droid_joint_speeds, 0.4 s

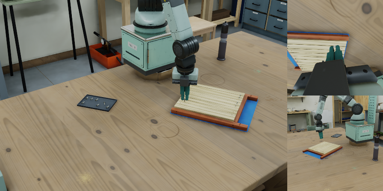R joints 35 48 20 117 -23 25 49, 385 -138 88, -6 12 -99, -73 -68 -4, 6. Camera 1258 -960 778, -71 50 -50, 58 82 0

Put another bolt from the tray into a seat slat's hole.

[-1.10, -0.02, -0.60, -0.15, -0.07, -0.34, 0.70, 1.00]
